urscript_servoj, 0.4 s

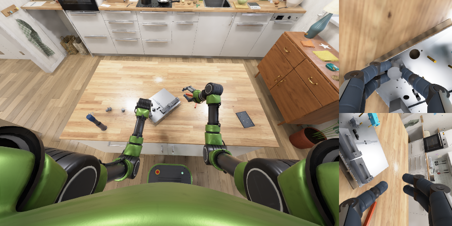R joints 1 14 103 25 -104 -29, 641 -90 238, 62 65 -43, 46 14 88, 26, tips 0 -22 145, 12 21 147, -12 21 147. L joints -7 4 101 -13 -67 -160, 547 181 80, -1 -1 -100, 98 20 -1, 15, tips 0 17 145, 12 -15 146, -12 -15 146. Torso joints 647. Base. Camera 101 2 876, 50 2 -87, 4 -100 0
servoj([0.0111, 0.2482, 1.7942, 0.4391, -1.8171, -0.5143]) # right
rq_move(203) # right
set_thumb([0.000, -0.022, 0.145]) # right
set_index([0.012, 0.021, 0.147]) # right
set_middle([-0.012, 0.021, 0.147]) # right
servoj([-0.1295, 0.0618, 1.7571, -0.2212, -1.1667, -2.7895]) # left
rq_move(224) # left
set_thumb([0.000, 0.017, 0.145]) # left
set_index([0.012, -0.015, 0.146]) # left
set_middle([-0.012, -0.015, 0.146]) # left
set_torso([0.647])
set_base([0.000, 0.000, 0.0000])

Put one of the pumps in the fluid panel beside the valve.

set_middle([-0.012, 0.020, 0.147]) # right
servoj([-0.1371, 0.0563, 1.7265, -0.2375, -1.1306, -2.7750]) # left
rq_move(255) # left
set_thumb([0.000, 0.010, 0.143]) # left
set_index([0.012, -0.008, 0.144]) # left
set_middle([-0.012, -0.008, 0.145]) # left
